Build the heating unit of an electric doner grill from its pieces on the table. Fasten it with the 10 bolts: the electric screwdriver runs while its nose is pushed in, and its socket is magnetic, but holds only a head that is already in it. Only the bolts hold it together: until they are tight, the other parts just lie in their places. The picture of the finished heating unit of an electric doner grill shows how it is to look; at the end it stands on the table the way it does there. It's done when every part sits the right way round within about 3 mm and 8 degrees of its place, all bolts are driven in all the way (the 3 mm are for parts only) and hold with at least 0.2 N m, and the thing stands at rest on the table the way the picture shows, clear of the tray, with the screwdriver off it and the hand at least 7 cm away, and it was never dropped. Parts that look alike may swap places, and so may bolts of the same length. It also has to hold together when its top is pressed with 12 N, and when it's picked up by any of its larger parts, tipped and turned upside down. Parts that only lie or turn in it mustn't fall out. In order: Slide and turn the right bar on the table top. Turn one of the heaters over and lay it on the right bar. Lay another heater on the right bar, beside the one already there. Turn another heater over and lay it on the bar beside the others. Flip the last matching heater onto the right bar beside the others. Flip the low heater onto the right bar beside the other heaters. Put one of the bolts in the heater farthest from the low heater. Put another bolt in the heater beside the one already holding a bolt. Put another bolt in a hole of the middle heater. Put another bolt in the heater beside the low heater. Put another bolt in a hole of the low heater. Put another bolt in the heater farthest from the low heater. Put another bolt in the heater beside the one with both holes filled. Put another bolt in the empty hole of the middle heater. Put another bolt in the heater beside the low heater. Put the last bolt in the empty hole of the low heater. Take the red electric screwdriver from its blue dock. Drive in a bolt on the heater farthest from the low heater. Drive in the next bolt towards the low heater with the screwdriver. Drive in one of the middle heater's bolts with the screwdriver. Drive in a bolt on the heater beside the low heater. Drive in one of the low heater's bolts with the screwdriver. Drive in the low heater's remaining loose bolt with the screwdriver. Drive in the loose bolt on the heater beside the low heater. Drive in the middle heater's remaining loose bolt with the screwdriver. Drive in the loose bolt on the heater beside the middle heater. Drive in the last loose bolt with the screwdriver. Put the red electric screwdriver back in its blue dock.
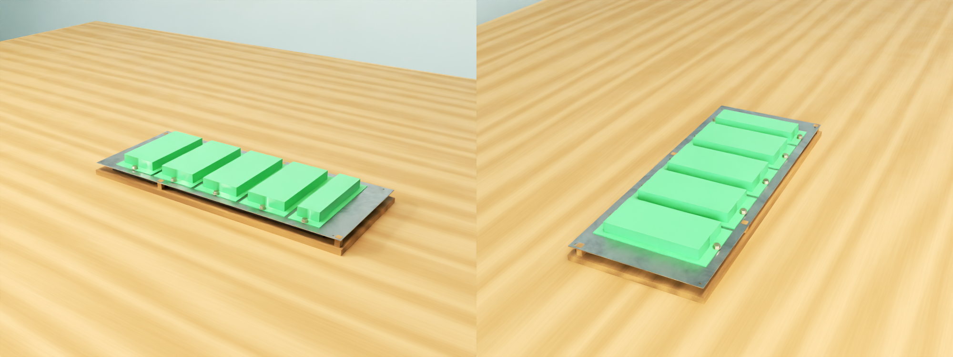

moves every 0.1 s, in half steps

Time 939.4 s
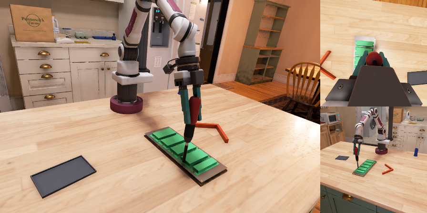C523 R531560379521594474421501439034

R500508500
R501508498
R501510498
R500510500
hold
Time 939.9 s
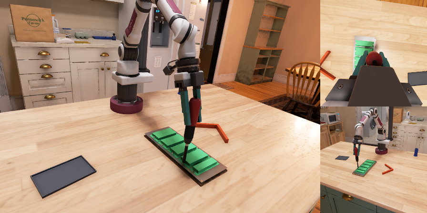C523 R531561379521594474421501439034

hold
hold
R500508500
hold
hold
